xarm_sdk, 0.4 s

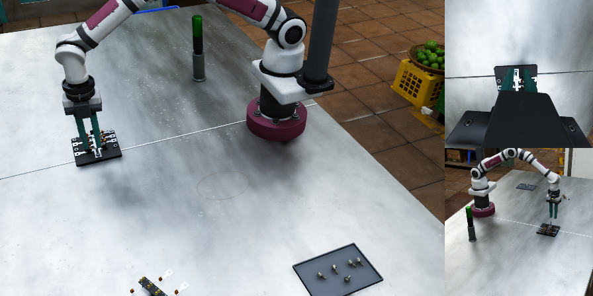R 508 -7 72, 1 2 -100, 99 -14 1, 18. Camera 518 875 728, -29 -72 -63, -93 37 0
arm.set_servo_cartesian([507.9, -7.5, 72.0, 179.4, -1.2, 81.9])
arm.set_gripper_position(192)

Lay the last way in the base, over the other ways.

arm.set_servo_cartesian([493.3, 83.8, 81.4, 179.7, -3.5, 69.2])
arm.set_gripper_position(139)
